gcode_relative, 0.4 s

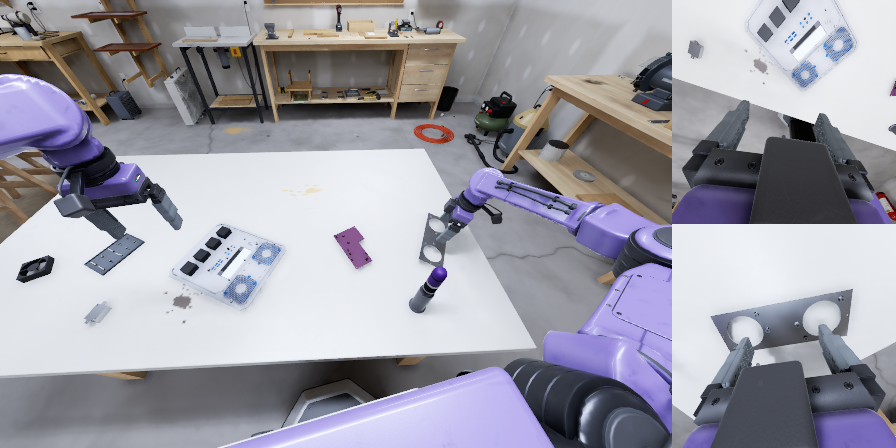R 522 -485 68, 12 16 -98, 81 -59 0, 94. L 487 278 322, 0 0 -100, 0 -100 0, 94. Base. Camera 127 -18 655, 64 -15 -75, -22 -97 0

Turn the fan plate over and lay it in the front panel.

T1 G91 G1 X-0.3 Y-0.2 Z-7.0
